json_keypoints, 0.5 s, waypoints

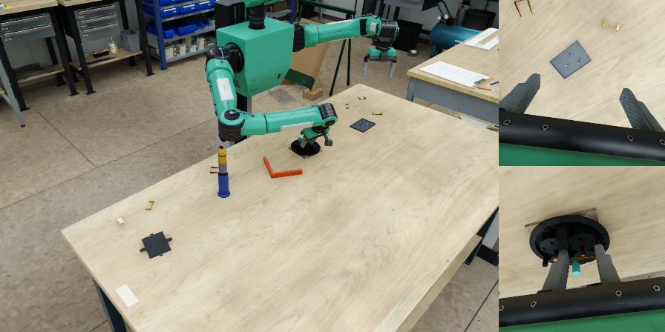R 505 -125 60, -45 11 -88, -20 -98 -2, 35. L 526 326 252, 0 0 -100, 70 71 0, 110. Base. Camera 1357 -1278 960, -59 56 -59, 69 73 0
{"right": {"points": [559.1, -138.4, 166.3, 510.4, -98.0, 60.6, 499.1, -152.3, 59.6]}, "left": {"points": [526.9, 325.7, 372.4, 572.0, 372.0, 252.2, 480.6, 279.6, 252.6]}, "base": [0.0, 0.0, 0.000]}

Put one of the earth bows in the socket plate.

{"right": {"points": [559.7, -137.9, 164.8, 511.6, -90.7, 59.5, 497.0, -159.7, 58.8]}, "left": {"points": [527.1, 325.5, 372.1, 572.2, 371.8, 252.0, 480.8, 279.4, 252.3]}}
